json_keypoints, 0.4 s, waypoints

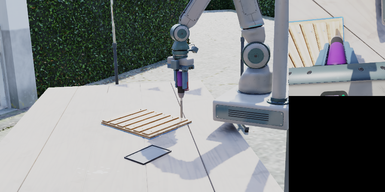R 325 188 175, 0 0 -100, -97 24 0, 31. Base. Camera -453 1706 574, 52 -82 -25, -85 -53 -4
{"arm": {"points": [324.9, 188.0, 295.1, 349.5, 182.2, 175.1, 300.4, 194.3, 175.1]}, "base": [0.0, 0.0, 0.000]}

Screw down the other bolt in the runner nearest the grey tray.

{"arm": {"points": [325.4, 187.9, 289.8, 336.5, 185.3, 169.9, 315.8, 190.3, 169.8]}, "base": [0.0, 0.1, 0.001]}
